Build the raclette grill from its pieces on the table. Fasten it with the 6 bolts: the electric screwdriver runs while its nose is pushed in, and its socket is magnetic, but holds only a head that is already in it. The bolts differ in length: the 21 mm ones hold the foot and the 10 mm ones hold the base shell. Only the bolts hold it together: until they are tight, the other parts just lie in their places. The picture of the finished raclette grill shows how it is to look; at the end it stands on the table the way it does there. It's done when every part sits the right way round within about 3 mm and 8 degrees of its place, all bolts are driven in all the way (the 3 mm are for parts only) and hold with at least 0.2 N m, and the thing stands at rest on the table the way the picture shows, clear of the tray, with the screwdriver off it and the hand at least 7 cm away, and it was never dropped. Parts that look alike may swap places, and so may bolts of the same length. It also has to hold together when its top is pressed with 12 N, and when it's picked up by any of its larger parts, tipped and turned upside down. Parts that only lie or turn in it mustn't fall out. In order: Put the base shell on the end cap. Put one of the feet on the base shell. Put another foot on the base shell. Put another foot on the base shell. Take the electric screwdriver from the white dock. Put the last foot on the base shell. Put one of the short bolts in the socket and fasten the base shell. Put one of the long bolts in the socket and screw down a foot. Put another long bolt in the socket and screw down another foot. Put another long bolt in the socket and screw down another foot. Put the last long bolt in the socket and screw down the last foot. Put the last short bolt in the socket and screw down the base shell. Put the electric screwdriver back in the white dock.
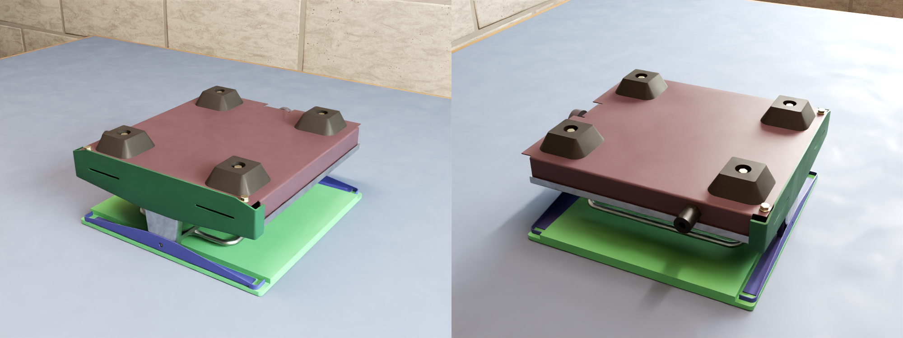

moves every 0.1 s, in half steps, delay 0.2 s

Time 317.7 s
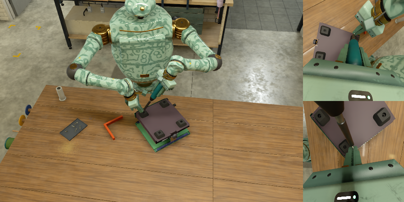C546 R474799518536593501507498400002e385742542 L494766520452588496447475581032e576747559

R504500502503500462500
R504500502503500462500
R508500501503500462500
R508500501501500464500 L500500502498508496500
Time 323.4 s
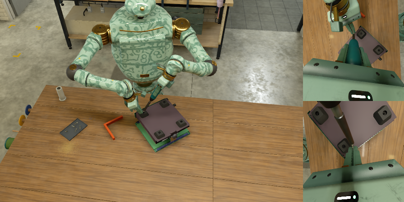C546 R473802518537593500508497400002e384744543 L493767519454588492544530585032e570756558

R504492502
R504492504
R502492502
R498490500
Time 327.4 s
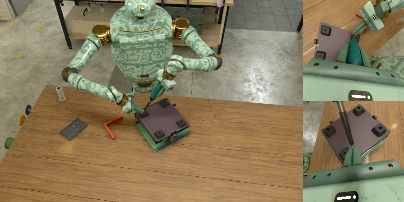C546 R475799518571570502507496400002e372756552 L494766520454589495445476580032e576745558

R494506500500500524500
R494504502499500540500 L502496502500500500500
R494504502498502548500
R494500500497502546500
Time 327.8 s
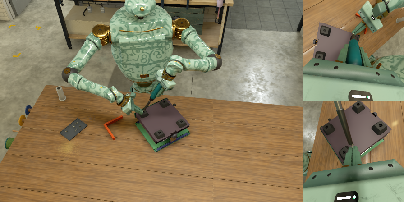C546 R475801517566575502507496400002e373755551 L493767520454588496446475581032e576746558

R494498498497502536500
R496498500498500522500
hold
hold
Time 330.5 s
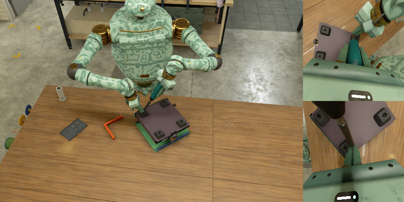C546 R475800518535593501507498400002e386741541 L494766520454589496446476581032e576745558

R494492498
R498496500501498486500
R504500502502498472500
R504502502503500464500
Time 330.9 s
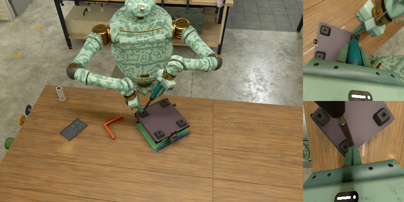C546 R474799518536593501507498400002e385741542 L493766520453588496446475581032e576745559

R506502500503500462500
R508500501503500460500
R510500503503500462500 L498498502498502500500
R506498502502500474500 L496498502486524499500
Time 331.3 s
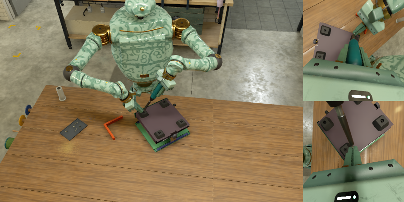C546 R475799518556583503507498400002e377749547 L494766520454589496446476581032e576745559

R504498502501500488500 L496498500470554498500
L498500500462570499500e484534499
L498502500460576499500
L496502500458576497500
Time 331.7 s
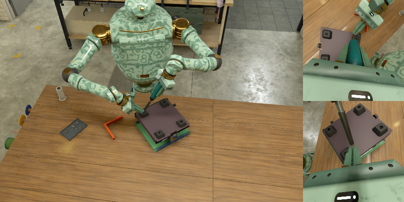C546 R476799518571571504507498400002e373756552 L494766520455589495461486591032e575746558

L496502500458576497500
R502494504 L498502500460570497500
R502494504 L498500500466560499500
L498500500476538500500
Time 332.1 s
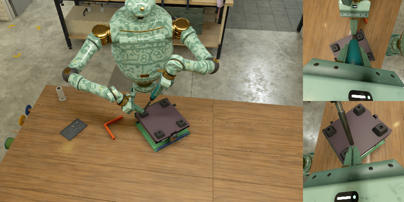C546 R476799518570571503507498400002e373756552 L494766519454589494515515598032e572752558

L496500500488516501500
hold
hold
hold
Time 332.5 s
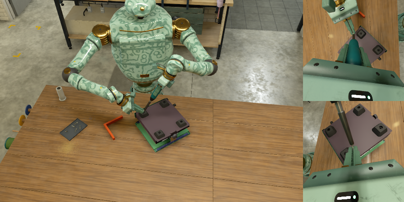C546 R476799518570571503506498400002e373756552 L494766519454588493543530585032e570755558

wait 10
R502500504
R500504504
R498506504
R496508504499500510500
R494508504498500526500
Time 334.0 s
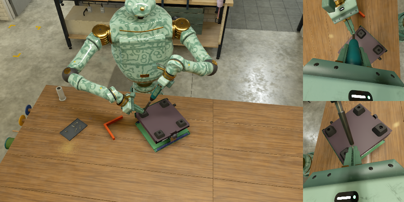C546 R475800518571571503507498400002e373756552 L494766519454589493543530585032e570755558

R496504502497500540500
R496502500496500548500
R494500496495500544500
R492498497495500535500
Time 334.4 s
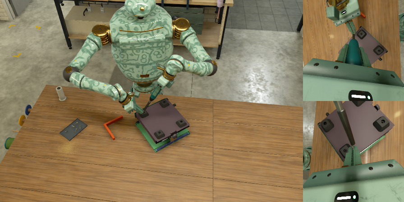C546 R475801518555583502507498400002e376752548 L493766519453588492543531585032e570755558

R494498500497500520500
R498498502499500508500
hold
hold
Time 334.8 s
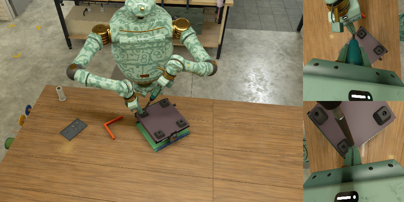C546 R474802518536593500508497400002e384743542 L493766519453588492543531585032e570755558

hold
hold
R498500500
hold
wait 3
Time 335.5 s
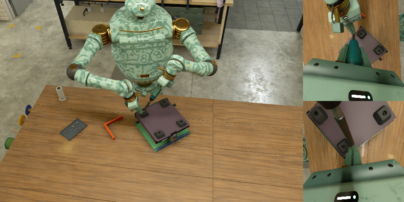C546 R473802517536593500508497400002e384743542 L493766519453588492543531585032e570755558

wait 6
R502496502
R504490500498502500500
R504488498
R504490500498500500500
R504492502
R504494504
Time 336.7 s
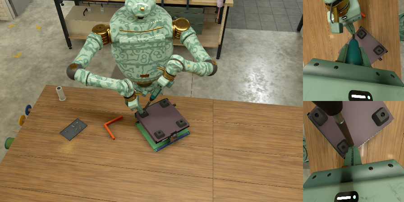C546 R474800517536593499507496400002e385742542 L493766519453588492543531585032e570755558

R502494504
R498492502
R496492500
R494492502
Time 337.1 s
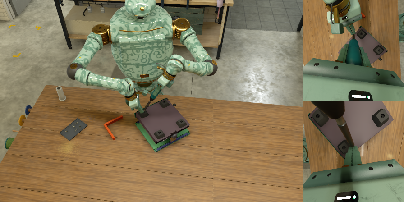C546 R475800517536593498507496400002e385742542 L493766519453588492543531585032e570755558

R496494502501500490500
R502498502502498476500
R506502502501498466500
R508504501501500462500
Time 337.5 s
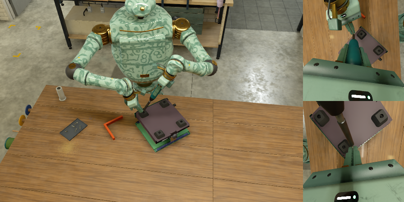C546 R474799517540591499507496400002e383742543 L493766519453588492543531585032e570755558

R508502501503500460500
R510500501503498460500
R508498501502498470500 L498500502508484501500e498502500
R504498502501500484500 L498500504524454504500
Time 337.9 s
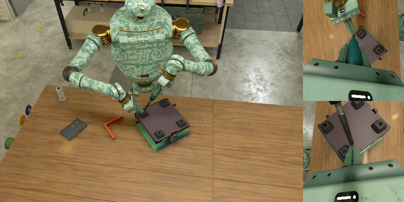C546 R475799517563577501506496400002e375751549 L494766519454588492543530585032e570755558

R502496502 L498500504536434505500
L498500504541426507500
L498500504543426507500
L496500504542426505500e510480499
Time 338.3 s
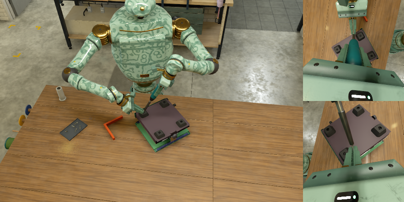C546 R476799517571571502506496400002e373756552 L494766519454589493510513599032e572753558

L496498504540430505500
L496498504537438507500
R502494502 L496498504527454506500
hold
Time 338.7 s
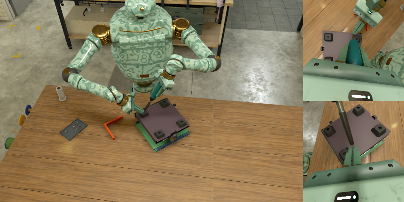C546 R476799517571571502506496400002e372757552 L494766519455589494458485590032e575747558

L496500502504496504500
hold
hold
L496500504500502502500
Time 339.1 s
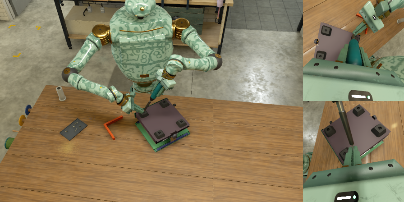C546 R475799517571571502506496400002e372756552 L494766520454589495445477580032e576745558

hold
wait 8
R502498500
R500502500
R498504500
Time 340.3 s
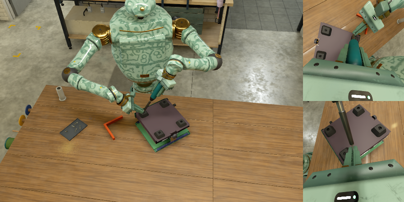C546 R475799517571571502506496400002e372756552 L494766520454589495445477580032e576745559

R496508500500500504500
R496508500499500518500
R496506502498500532500
R496504502497500544500
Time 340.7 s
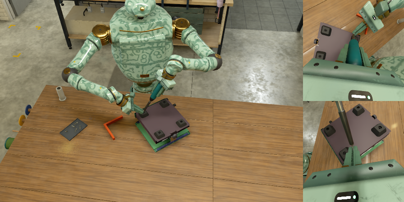C546 R475800517571571502507496400002e372757552 L493767520454589495445476580032e576746559

R494504500498502548500
R494502498497502542500
R494498500498502528500
R496498502499500514500
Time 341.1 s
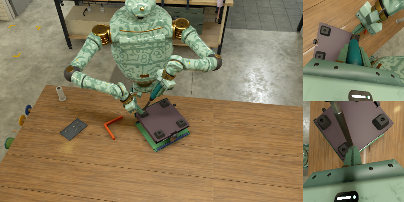C546 R474802517548587501507497400002e380748545 L493767520454588495446476581032e576746558

hold
hold
R500498500
hold
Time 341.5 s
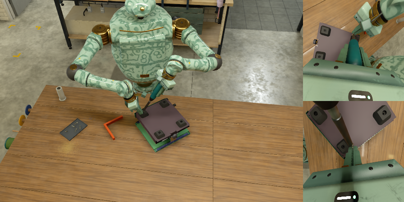C546 R473802517536593500507497400002e384743542 L493767520454588495446476581032e576746558

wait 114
R500500502500500498500
R502502504501500488500
R502502504502500472500
R500502504505500454500
R500502506506498443500
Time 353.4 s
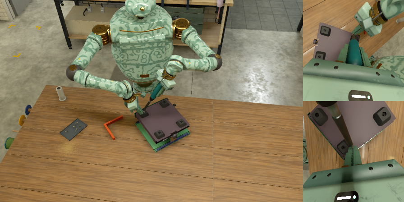C546 R474802518542591500507497400002e383745543 L493767520454588495446476581032e576746559

R500500504504500450500
R502498502503500460500
R502498500500500478500
hold
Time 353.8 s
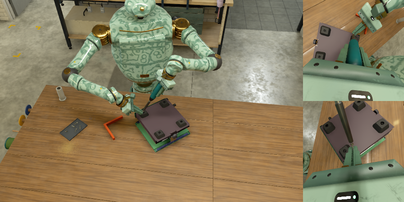C546 R474802518571571503507498400002e372757552 L493767520454589495446476581032e576746559

hold
hold
hold
hold
R500500502
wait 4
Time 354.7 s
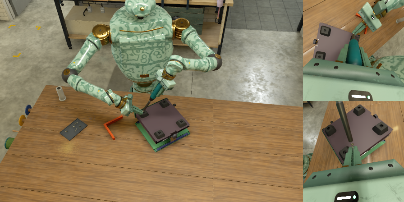C546 R474802518575566503507498400002e371760555 L493767520454588495446476581032e576746559

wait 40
R502494502
R502488500500500498500
R504488500
R502490502
R504492502
R504492502
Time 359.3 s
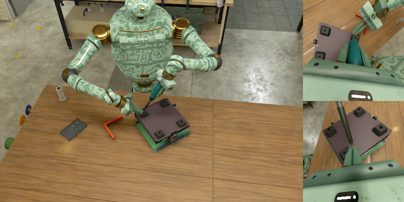C546 R475801518576565503507497400002e371760554 L493767520454588495446476581032e576746559

R502492502
R498492502
R494492500
R494492500500500498500
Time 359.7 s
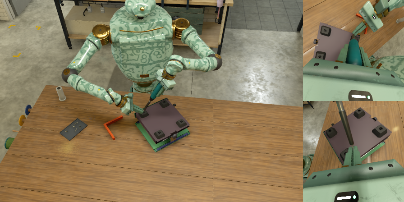C546 R475799518575566503507498400002e371759554 L493766520454589495446476581032e576746559

R500496502503500486500
R506500504504500470500
R506500504503500462500
R506500502501500460500
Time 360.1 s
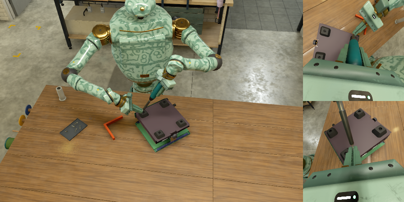C546 R474799518578563504507498400002e370760555 L493766520452588495446475581032e576746559

R508500501501500462500
R508500503503500464500 L500500500498502498500
R504496504502500476500 L500500500484528497500
R502496502 L500500500470556496500
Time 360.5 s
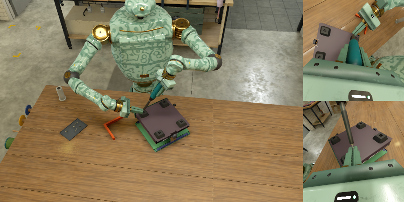C546 R476799518592540505506498400002e370771562 L493766520453588495446476581032e576746559

L500500500462570495500
L500498500460574495500e482528497
L498498500458574495500
R498498500 L500498500460572495500
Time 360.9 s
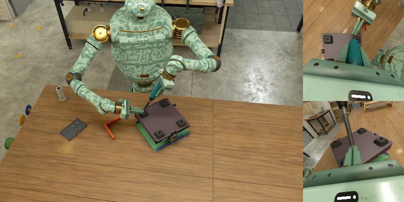C546 R476799518595530505506499400002e371775565 L493766520454588495476493597032e574748558

L500498498462568495500
R500496500 L502498498468560496500
L500498498480538497500
L500500500
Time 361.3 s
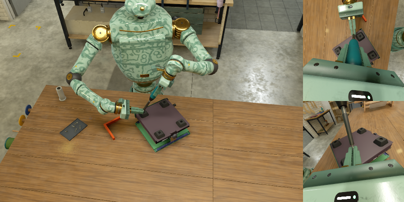C546 R476799518595530505506499400002e371775565 L493766519453588493528522593032e571754558

hold
hold
L500498502498498498500
hold
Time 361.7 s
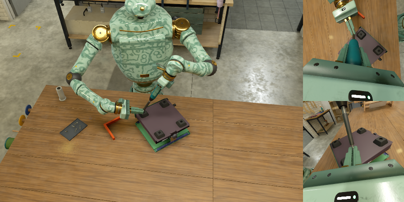C546 R476799518595530505506499400002e371775564 L493766519453588494544530585032e570755558

hold
hold
hold
L500500500
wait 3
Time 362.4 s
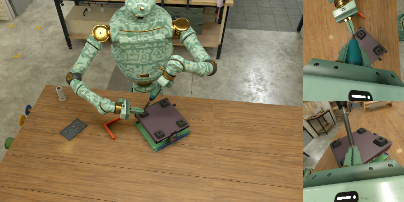C546 R476799518595530505506499400002e371775564 L493766519453588493543530585032e570755558

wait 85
R500498502500500498514
R500498502500500498512
hold
hold
hold
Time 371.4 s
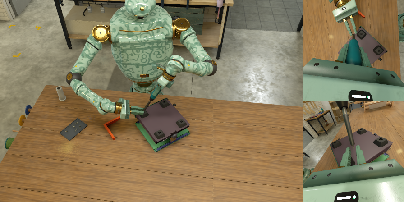C546 R476798518595529505506499400014e371775565 L493766519454588493543530585032e570755558

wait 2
R480492499 L504494502
R454484499 L508492501
R428486499500500506500 L495492510501502492500
R414498502501500514500 L471494520501504482500
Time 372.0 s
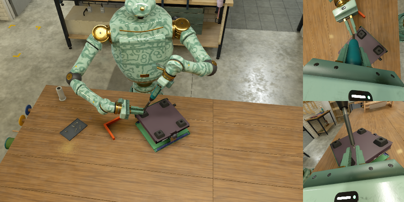C546 R475798518596529505506499400014e370775565 L493766519454588493543530585032e570755558

R402514501502500524500 L444498526502504470500e445452462
R394528502502500532500 L420504532501504464500
R390532500501502536500 L406506533503504460500
R392534500501502538500 L404506531503504460500
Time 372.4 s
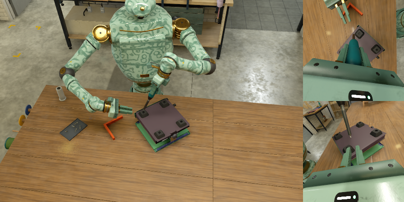C546 R457798518592538505506500400014e360768570 L488766522465594495548523584032e564748553

R388534500501502540500 L414512528501504466500
R388534502503502540500 L432524523500504474500
R388534502501502540500 L459528515501504484500
R388532500501504538500 L484524507e474518500
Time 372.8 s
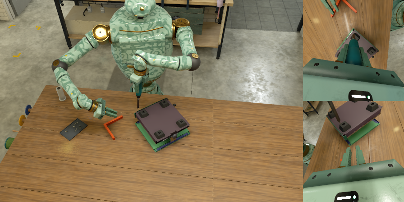C546 R434805517579561504504502400014e351758574 L469769528494600498555505583032e540733546

R384530501501504538500 L498514504
R382530499501504538500
R381528497501504540500 L500498502
R379530497501504540500
